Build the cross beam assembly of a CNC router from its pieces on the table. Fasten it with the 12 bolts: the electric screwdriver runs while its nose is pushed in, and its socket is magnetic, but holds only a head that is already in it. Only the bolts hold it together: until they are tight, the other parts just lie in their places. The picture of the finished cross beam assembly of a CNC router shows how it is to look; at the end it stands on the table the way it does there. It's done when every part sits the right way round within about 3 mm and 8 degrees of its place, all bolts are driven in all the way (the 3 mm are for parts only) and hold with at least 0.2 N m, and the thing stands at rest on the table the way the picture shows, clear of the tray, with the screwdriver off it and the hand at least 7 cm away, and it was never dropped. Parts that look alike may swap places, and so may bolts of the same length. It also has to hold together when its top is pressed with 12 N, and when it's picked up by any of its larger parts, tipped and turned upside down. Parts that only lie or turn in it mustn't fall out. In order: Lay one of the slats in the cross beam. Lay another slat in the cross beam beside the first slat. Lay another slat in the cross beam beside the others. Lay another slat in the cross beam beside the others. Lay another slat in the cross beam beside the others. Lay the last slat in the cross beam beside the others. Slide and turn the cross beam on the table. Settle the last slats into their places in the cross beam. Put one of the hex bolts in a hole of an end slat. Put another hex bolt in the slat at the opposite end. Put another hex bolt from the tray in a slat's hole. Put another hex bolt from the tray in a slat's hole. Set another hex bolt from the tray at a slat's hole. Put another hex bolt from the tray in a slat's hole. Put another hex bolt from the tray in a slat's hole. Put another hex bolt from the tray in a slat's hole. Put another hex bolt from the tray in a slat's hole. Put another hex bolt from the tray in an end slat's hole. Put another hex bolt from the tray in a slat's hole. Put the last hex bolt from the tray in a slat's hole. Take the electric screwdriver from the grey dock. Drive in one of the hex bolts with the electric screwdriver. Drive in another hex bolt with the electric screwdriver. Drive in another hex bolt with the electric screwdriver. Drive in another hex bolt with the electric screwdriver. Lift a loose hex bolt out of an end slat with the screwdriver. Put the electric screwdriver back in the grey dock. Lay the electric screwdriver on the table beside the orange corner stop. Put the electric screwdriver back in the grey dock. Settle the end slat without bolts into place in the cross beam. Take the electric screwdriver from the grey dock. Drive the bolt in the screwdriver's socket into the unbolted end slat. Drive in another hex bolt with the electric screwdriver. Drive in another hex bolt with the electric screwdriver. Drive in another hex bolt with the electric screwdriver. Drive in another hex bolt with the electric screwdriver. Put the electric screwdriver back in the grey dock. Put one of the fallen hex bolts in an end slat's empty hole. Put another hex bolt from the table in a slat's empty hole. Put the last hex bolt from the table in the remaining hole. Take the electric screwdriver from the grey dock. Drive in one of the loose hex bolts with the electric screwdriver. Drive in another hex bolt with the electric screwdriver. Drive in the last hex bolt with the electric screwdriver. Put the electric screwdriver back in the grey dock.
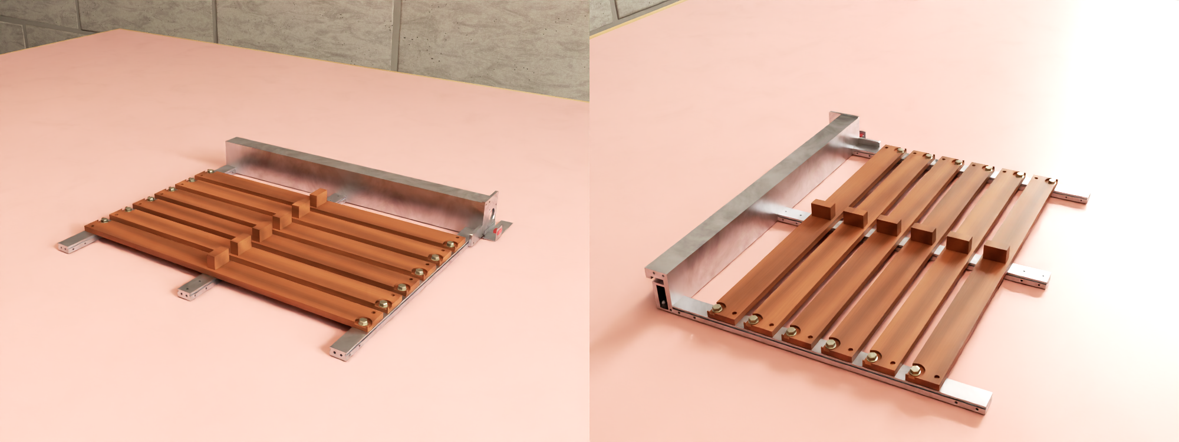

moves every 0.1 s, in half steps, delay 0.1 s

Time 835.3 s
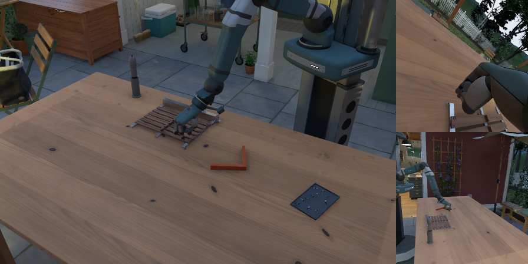C534 R484700546487599493412485455000t521544580i518548625m506543574e550574583

R504486520
R505494527500504500500
R505504527500504500500
R503512519
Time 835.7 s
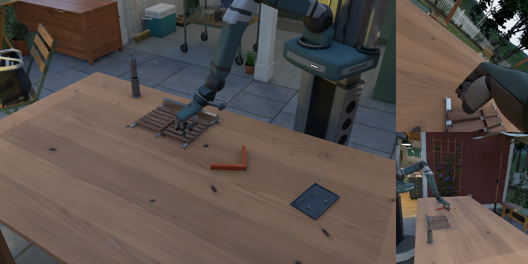C534 R486699550487599494411485457000t521544580i518548625m506543574e550571585

R501516511500502500500
hold
hold
hold
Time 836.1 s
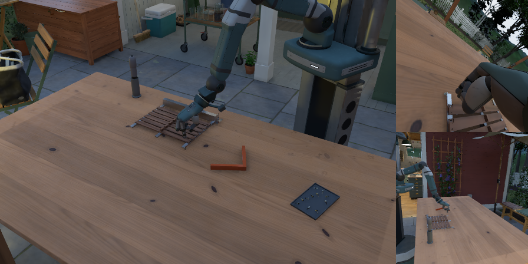C534 R486701552487599494410485458000t521544580i518548625m506543574e549573586

R500500500
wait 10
R500502500
R502512499
R502526499
R500532500
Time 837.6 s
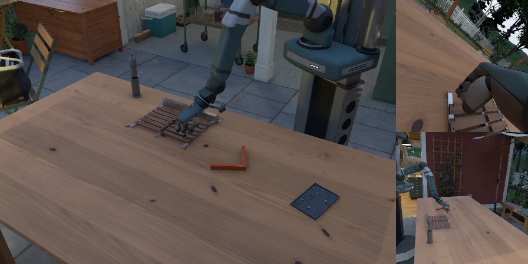C534 R486703552487599494410485458000t521544580i518548625m506543574e549574586

R497532499
R500526500
R500518500
R500510496
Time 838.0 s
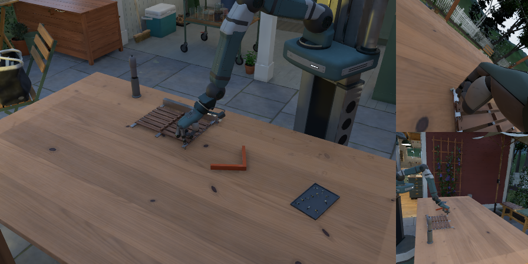C534 R486709552487599494410485458000t521544580i518548625m506543574e547579585

R499504489501498502500
R500500487
R501498486500498500500
R501500486500498500500
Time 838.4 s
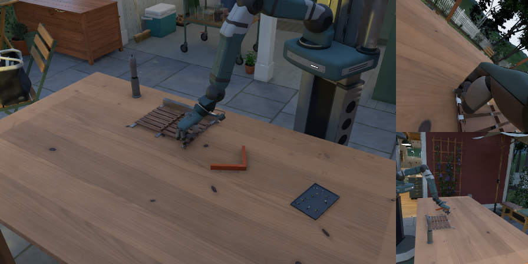C534 R486710550486599493411485457000t521544580i518548625m506543574e547581584

R500500487
R498500488500498500500
R498500488
R501500488500498500500
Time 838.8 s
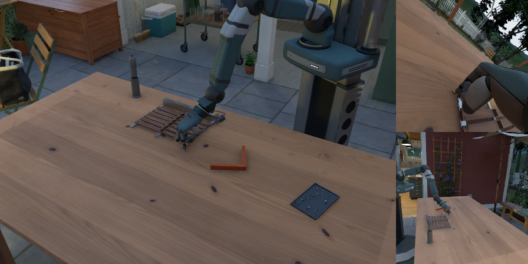C534 R485710547487599493412485455000t521544580i518548625m506543574e547582582

R501498488
R500492496
R501482502
R502462504
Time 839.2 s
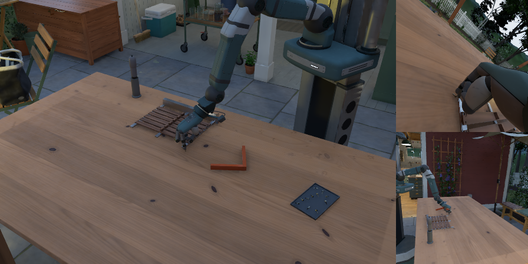C534 R485708545487599493412485455000t521544580i518548625m506543574e548580582

R502448499
R503464496
R501488497
hold
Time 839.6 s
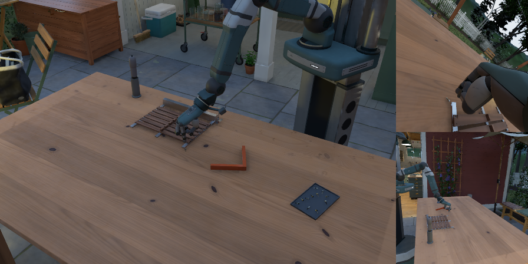C534 R486701545487599493412485455000t521544580i518548625m506543574e550574583

hold
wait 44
Rt500500501i500502501
Rt499499513i498513503
Rt497486535i497533504
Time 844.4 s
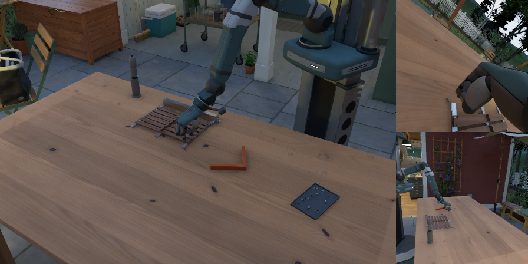C534 R486701545487599493412485454000t521544581i517549625m506543574e550574583

Rt495458542i498545501
Rt495447528i499542497
Rt497458508i500524496
Rt499481498i500513496
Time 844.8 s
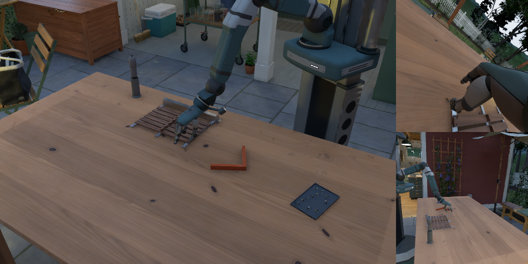C534 R486701545487599493412485454044t516509626i515592628m506543574e550574583

Rt500493498i501506498
Ri500504499
hold
Rt500507501i500493501
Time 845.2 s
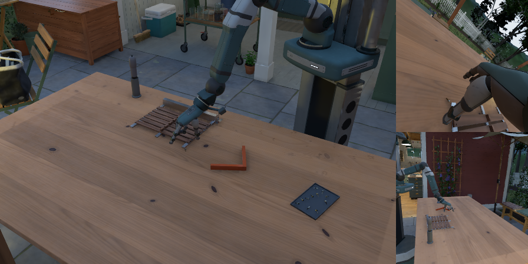C534 R486701545487599493412485454071t515488623i515606624m506543574e550574583

R493502513504500495500t500516501i500485501
R484506525509502491500t500515499i500486499
R481518524510500490500t500511494i500487490
R483530518512498489500t500510488i501487483
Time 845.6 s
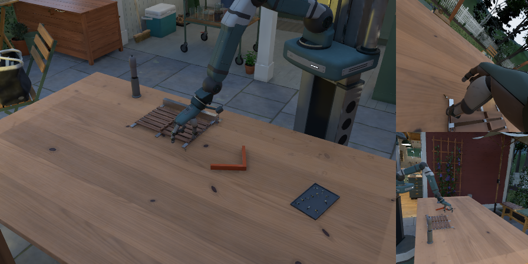C534 R484702548491600497411491455047t515504624i515589624m506543574e549574584

R490532510509498491500t500510484i501489485
R497526504t501511488i501490492
R499516503502500499500t501512493i501490498
Rt501510498i501488500
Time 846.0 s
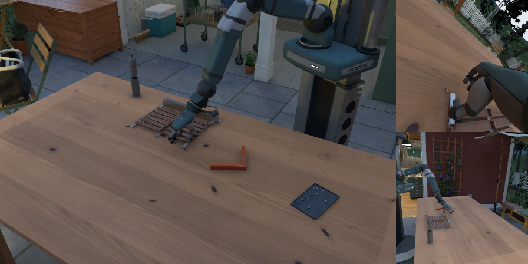C534 R482709550496600502412498453026t516517608i516574608m506543574e547579585

Rt501511499i501489500
Ri501495500
Ri501496500
Rt500501500i500499500
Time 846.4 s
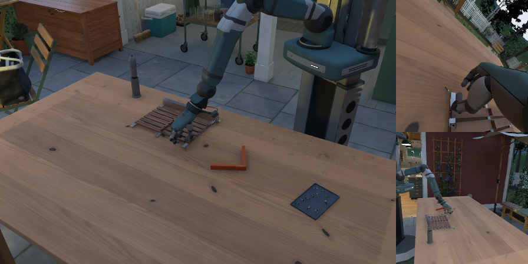C534 R482709551496600502412498453009t517529606i518563608m506543574e547580585

Rt499496500i500496499m500500499
Rt500500499i501494498m501500497
Rt500502498i501494497
Rt501504498i501496498m500500497
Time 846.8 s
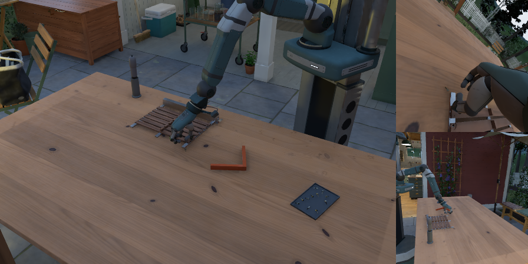C534 R482709551496600502412498453007t517529606i519558607m506543572e547580585

Rt500503499m500500497
Ri500500501m500500497
Rt500501501i499505503m500499503
hold
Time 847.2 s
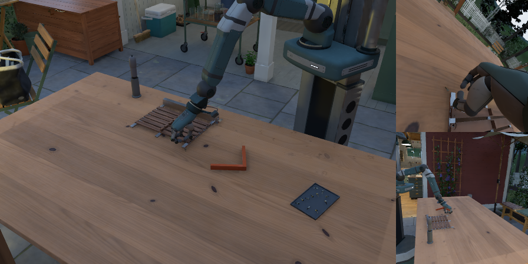C534 R482709551496600502412498453002t517533605i519556606m506543568e547580585

Rt500500501m500501505
Rt500500501
hold
hold
hold
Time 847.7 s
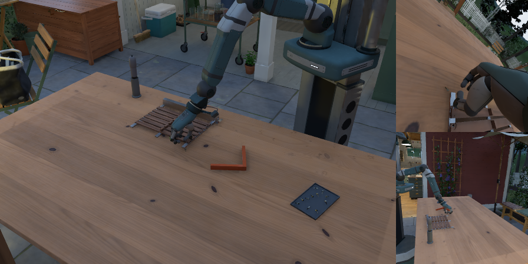C534 R482709551496600502412498453004t517533606i518561608m506544574e547580585

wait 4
R502500499497502499500
R503506494492510498500
R508510489484518495500
R507512487481524494500
R508514489479524495500
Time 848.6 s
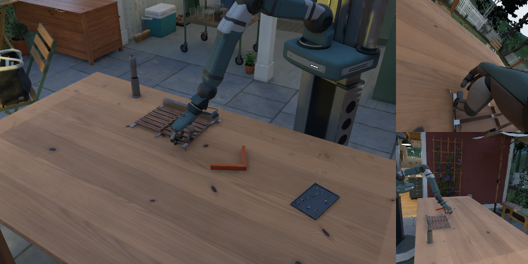C534 R483710549498600496408497460004t517533606i518561608m506544574e547581584

R508518489482520496500
R508522489486514496500
R504524491492508498500
R504522495
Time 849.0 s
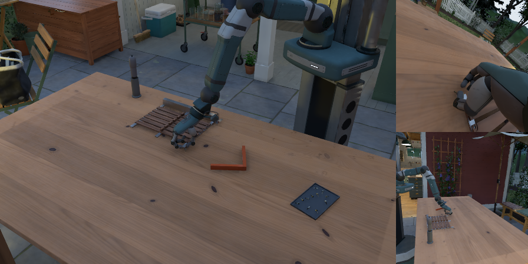C534 R485714546500599483403496475004t517533606i518561608m506544574e546584583

R501512497
hold
hold
Rt500505501i500495500
